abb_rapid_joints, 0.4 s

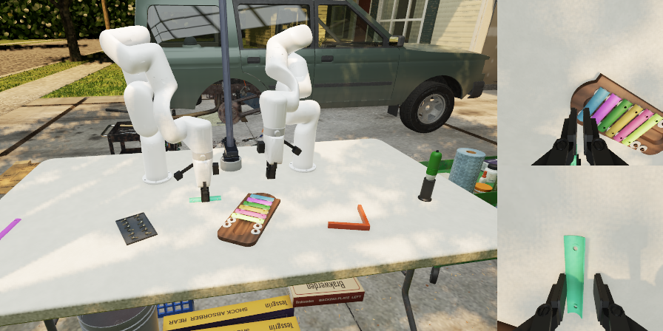R joints -90 9 128 164 -19 23 146, 279 -132 788, 0 0 -100, -100 0 0, 34. L joints -14 -29 56 154 36 47 103, 308 114 871, 0 -4 -100, 100 0 0, 8. Camera 1308 -144 1360, -90 16 -41, 17 99 0
T_ROB_R: MoveAbsJ [-90.3,9.1,127.7,164.0,-19.4,22.6,145.9], vmax, fine, tool0;
T_ROB_R: g_MoveTo 34.4;
T_ROB_L: MoveAbsJ [-14.0,-29.1,56.2,154.4,36.4,47.2,102.8], vmax, fine, tool0;
T_ROB_L: g_MoveTo 7.6;

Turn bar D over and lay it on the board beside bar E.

T_ROB_R: MoveAbsJ [-90.0,8.7,127.3,164.1,-18.9,22.2,145.4], vmax, fine, tool0;
T_ROB_L: g_MoveTo 9.3;
